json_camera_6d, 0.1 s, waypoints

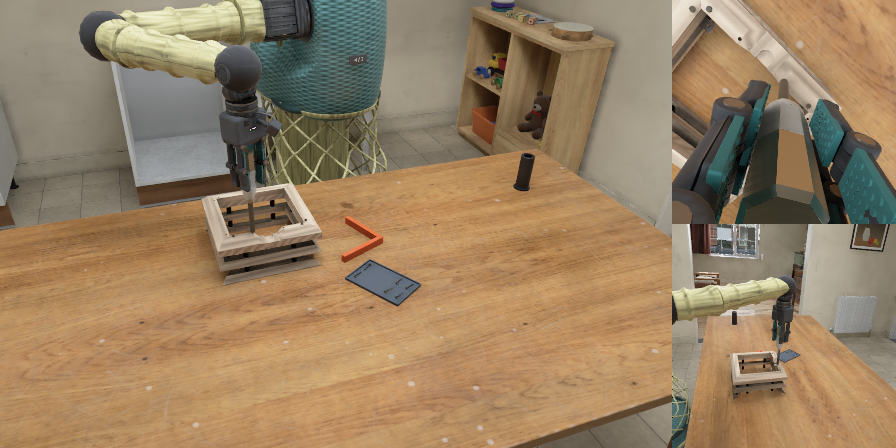R -185 -100 1194, 0 84 55, -67 41 -62, 31. Base. Camera 816, 1 -84 -54
{"arm": {"position": [-0.185, -0.100, 1.194], "rotation": [0.743, 0.370, -0.557, -0.669, 0.406, -0.623], "gripper": 0.031}, "base": [0.000, 0.000, 0.000]}

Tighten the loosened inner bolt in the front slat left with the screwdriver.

{"arm": {"position": [-0.185, -0.098, 1.195], "rotation": [0.744, 0.365, -0.560, -0.669, 0.406, -0.623], "gripper": 0.000}, "base": [0.000, 0.000, -0.001]}
